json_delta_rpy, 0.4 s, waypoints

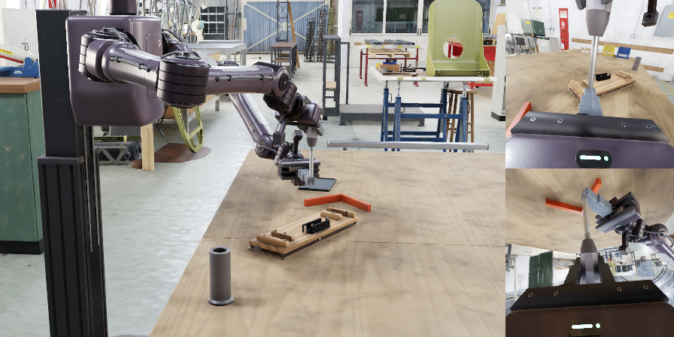R 548 38 984, 38 75 -54, -89 45 0, 29. L 540 38 848, 34 -93 -10, -94 -35 1, 0. Base. Camera 560 -1653 1265, -10 97 -22, 99 10 0

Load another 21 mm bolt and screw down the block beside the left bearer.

{"right": {"position": {"x": 0.6, "y": -0.6, "z": 0.5}, "rotation": {"roll": -0.3, "pitch": 0.2, "yaw": -12.1}, "grip": 0.00}, "left": {"position": {"x": -2.1, "y": -1.4, "z": 1.3}, "rotation": {"roll": 0.0, "pitch": -0.3, "yaw": 12.6}}, "base": {"forward": 0.0, "left": -0.3, "turn_left": 0.0}}
